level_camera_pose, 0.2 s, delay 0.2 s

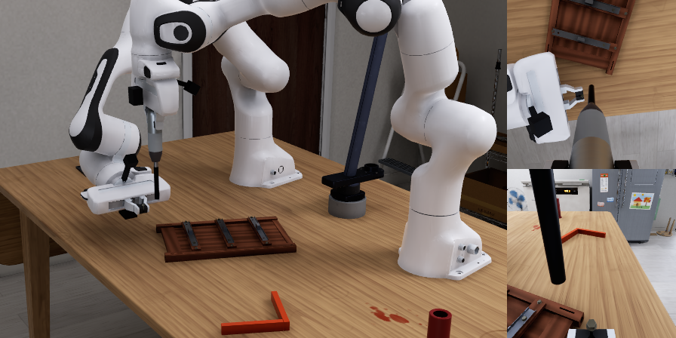R -250 668 1757, 56 19 -81, -82 0 -57, 2. L -213 455 1743, 2 100 1, 46 0 -89, 32. Camera 774, 0 31 95, 100 -2 0
R437667689556519419418500443002 L447614686502600501546500411032

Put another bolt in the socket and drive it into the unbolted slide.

R438666687556517419417500444000 L440611685502600501555500417000
